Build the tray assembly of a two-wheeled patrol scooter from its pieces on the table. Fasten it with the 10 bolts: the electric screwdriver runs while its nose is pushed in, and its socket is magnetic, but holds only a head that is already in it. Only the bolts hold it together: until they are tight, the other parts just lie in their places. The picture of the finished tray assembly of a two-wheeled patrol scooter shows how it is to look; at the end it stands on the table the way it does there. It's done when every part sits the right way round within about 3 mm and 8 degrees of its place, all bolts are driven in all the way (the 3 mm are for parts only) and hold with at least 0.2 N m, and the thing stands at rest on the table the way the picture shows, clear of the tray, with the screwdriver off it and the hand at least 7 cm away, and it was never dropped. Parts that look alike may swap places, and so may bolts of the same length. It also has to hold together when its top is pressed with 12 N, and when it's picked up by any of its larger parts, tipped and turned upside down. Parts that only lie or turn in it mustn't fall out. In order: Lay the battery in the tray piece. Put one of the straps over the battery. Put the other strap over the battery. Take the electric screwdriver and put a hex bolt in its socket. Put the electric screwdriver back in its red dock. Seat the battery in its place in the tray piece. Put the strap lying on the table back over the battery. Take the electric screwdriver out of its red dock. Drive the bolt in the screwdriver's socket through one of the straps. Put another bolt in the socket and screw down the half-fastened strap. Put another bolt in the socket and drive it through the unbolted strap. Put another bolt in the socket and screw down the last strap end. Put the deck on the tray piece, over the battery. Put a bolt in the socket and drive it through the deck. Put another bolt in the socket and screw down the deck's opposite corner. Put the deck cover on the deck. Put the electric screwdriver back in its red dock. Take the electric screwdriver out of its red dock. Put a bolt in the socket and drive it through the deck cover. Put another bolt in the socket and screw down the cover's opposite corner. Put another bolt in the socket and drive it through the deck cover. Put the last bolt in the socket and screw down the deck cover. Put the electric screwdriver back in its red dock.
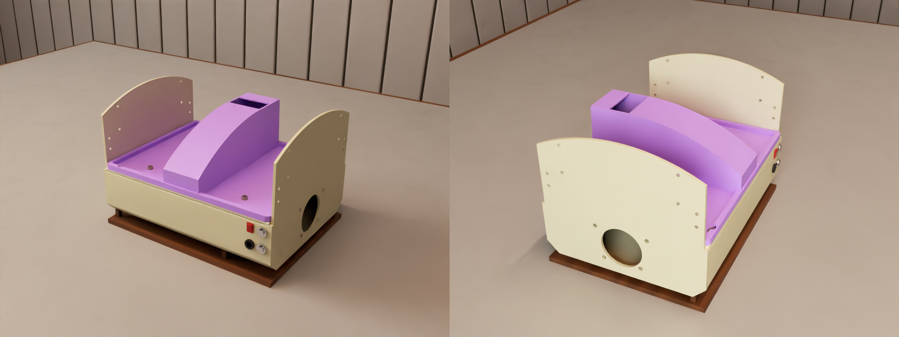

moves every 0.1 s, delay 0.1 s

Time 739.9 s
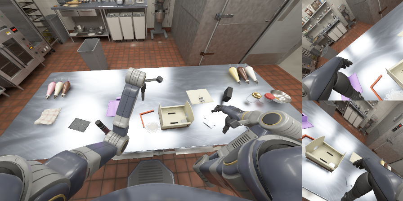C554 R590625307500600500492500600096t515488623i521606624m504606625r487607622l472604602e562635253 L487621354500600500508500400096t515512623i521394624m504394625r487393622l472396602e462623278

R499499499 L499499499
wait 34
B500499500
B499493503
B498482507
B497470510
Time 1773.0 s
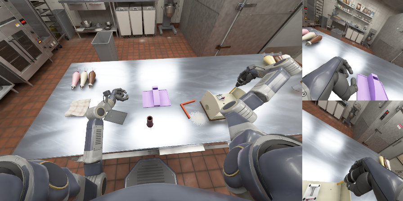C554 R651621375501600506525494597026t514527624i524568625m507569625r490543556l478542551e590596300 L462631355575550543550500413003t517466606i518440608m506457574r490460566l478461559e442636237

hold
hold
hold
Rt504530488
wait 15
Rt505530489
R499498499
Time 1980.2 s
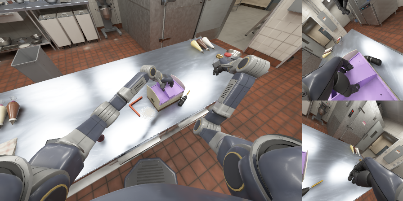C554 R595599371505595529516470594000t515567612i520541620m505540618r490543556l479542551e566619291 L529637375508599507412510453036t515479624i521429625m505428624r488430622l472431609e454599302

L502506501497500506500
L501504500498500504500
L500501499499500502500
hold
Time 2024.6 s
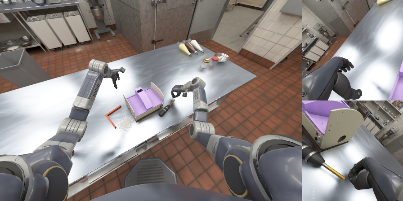C554 R549666379499600500422500563000t516548621i523552624m506553623r490543556l479541551e561621290 L439629380500600500508500400069t515496624i521411625m504411625r488410621l472409609e417609286

R510502509501501500500
R513502511501502500500
R513501510500502500500
R510499508500502500500
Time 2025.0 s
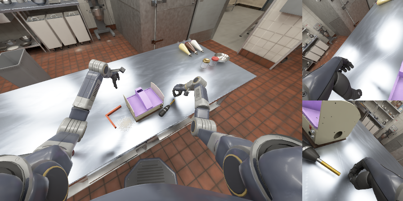C554 R554668383499600500423499564000t516548621i523552624m506553623r490543556l479541551e563618294 L439629380500600500508500400069t515496624i521411625m504411625r488410621l472409609e417609286

R506498506
R503498502
hold
hold
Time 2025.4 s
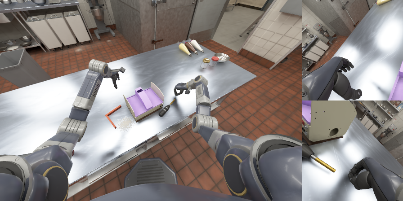C554 R556667385499600500424499565000t516548621i523552624m506553623r490543556l479541551e563616296 L439629380500600500508500400069t515496624i521411625m504411625r488410621l472409609e417609286

R500500499
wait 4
Rt500502499i500498499m500499499r500500502l500500501
Rt499493502i501504501m500504501r500499504l501498503
Rt499486503i501509501m500508502r500498508l501497506
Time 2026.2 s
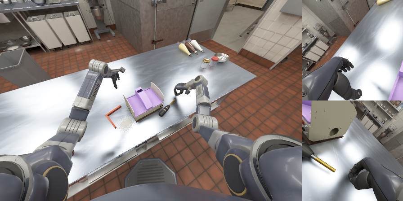C554 R556667385499600500424499565000t516547621i523552624m506554623r490543557l478541552e563616296 L439629380500600500508500400069t515496624i521411625m504411625r488410621l472409609e417609286

Rt499486503r500499505l500498506
Rl500500505
Rr500500502
hold
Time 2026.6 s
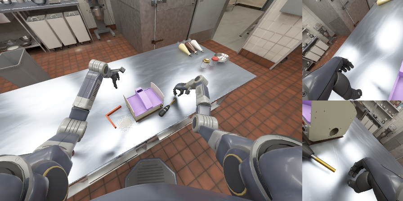C554 R556667385499600500424499565012t515533624i524561625m506561625r490541563l479539559e563616296 L439629380500600500508500400069t515496624i521411625m504411625r488410621l472409609e417609286

Rt500496500i500503500m500503500r500500502
Rt500494500i500505500m500505500r500500502
Rt500495500r500499501
hold
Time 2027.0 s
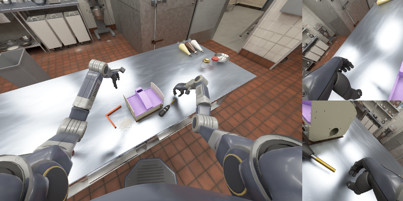C554 R556667385499600500424499565022t515528624i524565625m506565625r490541566l479539559e563616296 L439629380500600500508500400069t515496624i521411625m504411625r488410621l472409609e417609286

Rt500497500i500503500m500503500
Rt500493500i500508500m500507500
Rm500507500
hold
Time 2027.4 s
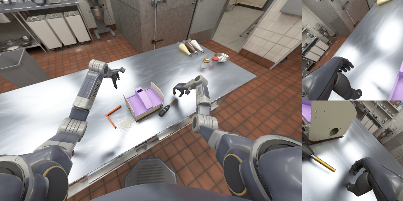C554 R556667385499600500424499565035t515522624i524572625m506572625r490540566l479539559e563616296 L439629380500600500508500400069t515496624i521411625m504411625r488410621l472409609e417609286

hold
hold
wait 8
R500496498
R501493498
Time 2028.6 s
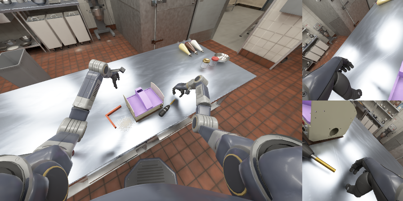C554 R556667385499600500424499565038t515521624i524574625m506573625r490540566l479539559e563616296 L439629380500600500508500400069t515496624i521411625m504411625r488410621l472409609e417609286

R499489496
R496484494
R492482490
R489483485
